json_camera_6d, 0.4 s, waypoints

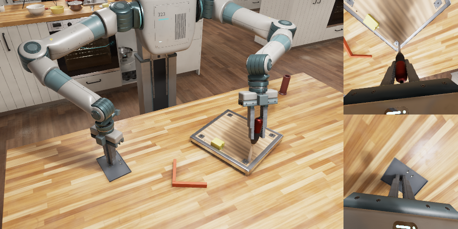R -252 194 1110, 0 81 58, 86 29 -41, 11. L 316 76 985, 5 97 25, 99 -9 14, 32. Camera 820, 0 -81 -58
{"right": {"position": [-0.252, 0.194, 1.110], "rotation": [0.506, -0.500, 0.703, 0.863, 0.293, -0.413], "gripper": 0.011}, "left": {"position": [0.316, 0.076, 0.985], "rotation": [-0.158, -0.243, 0.957, 0.986, -0.092, 0.140], "gripper": 0.032}}

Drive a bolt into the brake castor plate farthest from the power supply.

{"right": {"position": [-0.253, 0.195, 1.111], "rotation": [0.506, -0.501, 0.702, 0.863, 0.293, -0.413], "gripper": 0.007}, "left": {"position": [0.317, 0.076, 0.985], "rotation": [-0.158, -0.243, 0.957, 0.986, -0.095, 0.138], "gripper": 0.022}}
